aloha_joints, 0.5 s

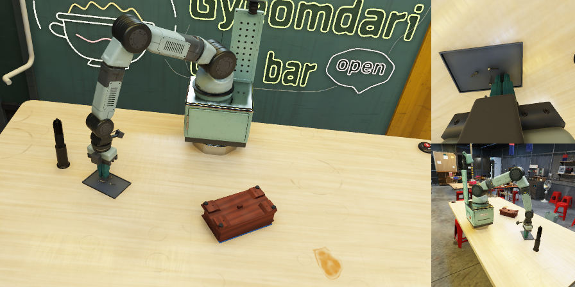R joints 55 59 3 104 -8 17 -24, 281 -399 775, 0 0 -100, -38 -93 0, 6. Camera 1511 -35 1917, -79 2 -61, -4 99 9
[0.961, 1.029, 0.047, 1.815, -0.139, 0.300, -0.415, 0.07]

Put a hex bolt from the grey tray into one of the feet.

[0.969, 1.016, 0.058, 1.756, -0.136, 0.372, -0.422, 0.00]
